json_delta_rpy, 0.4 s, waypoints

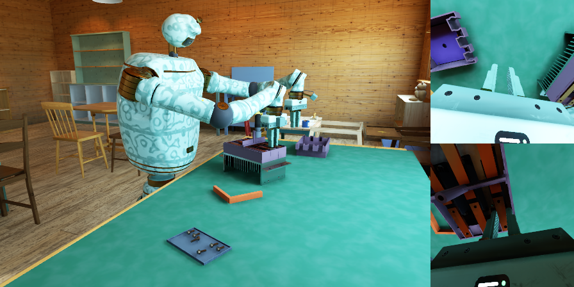R 491 98 141, -1 1 -100, 44 90 1, 17. L 533 335 182, 0 0 -100, -44 -90 0, 21. Base. Camera 800 -1144 445, -41 88 -23, 91 41 -1

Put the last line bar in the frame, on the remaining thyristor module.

{"right": {"position": {"x": 1.3, "y": -0.7, "z": -3.3}, "grip": 0.00}, "base": {"forward": 0.1, "left": 0.3, "turn_left": 0.0}}
